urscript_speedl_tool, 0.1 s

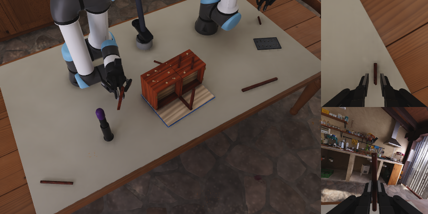R -163 839 615, 25 -1 -97, -94 -25 -24, 10. L 656 1032 1451, -1 100 0, 100 1 -2, 26. Camera 1119, 0 83 55, 100 0 0

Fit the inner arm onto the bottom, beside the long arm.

speedl(in_tool([0.000, -0.001, 0.000, 0.00, 0.00, 0.00]), a=5) # right
rq_move(255) # right
speedl(in_tool([-0.007, 0.005, 0.007, 0.00, 0.00, 0.00]), a=5) # left
rq_move(177) # left
